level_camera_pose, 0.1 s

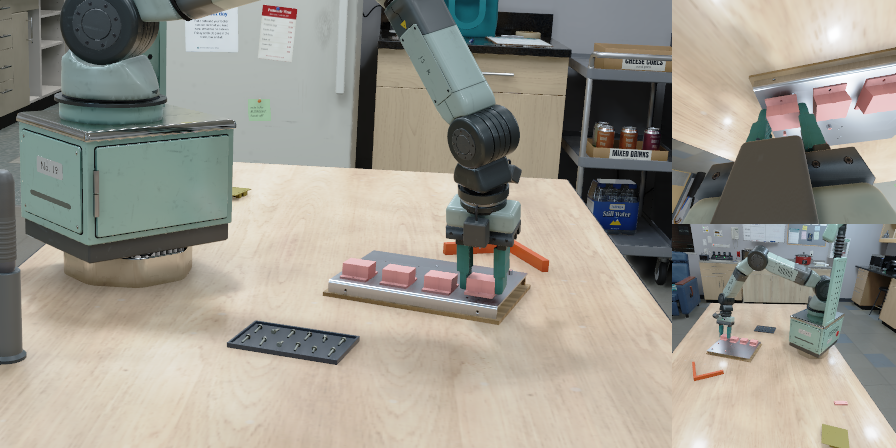R 230 455 1529, 10 97 24, -93 1 38, 40. Camera 502, 1 24 97, 100 -4 0
R558614632510597524407501538040

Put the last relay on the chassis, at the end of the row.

R558614632509597524407499538029
